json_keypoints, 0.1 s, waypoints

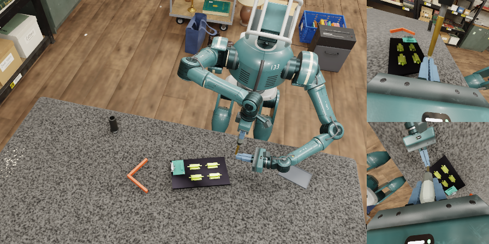R 441 -29 292, -1 0 -100, 99 -16 -1, 27. L 442 -16 109, -10 -97 -21, -99 10 0, 2. Base. Camera 1270 -137 1359, -61 -12 -79, -23 97 3
{"right": {"points": [442.2, -29.7, 411.7, 418.1, -25.7, 291.9, 464.7, -33.2, 291.6]}, "left": {"points": [453.7, 100.9, 133.9, 431.0, -14.8, 109.1, 452.6, -16.9, 109.0]}, "base": [0.0, 0.0, 0.000]}

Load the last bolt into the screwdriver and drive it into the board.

{"right": {"points": [441.4, -29.9, 411.9, 431.4, -28.2, 291.9, 451.3, -31.6, 291.9]}, "left": {"points": [453.6, 101.0, 133.9, 423.5, -14.0, 109.0, 460.1, -17.7, 109.0]}}
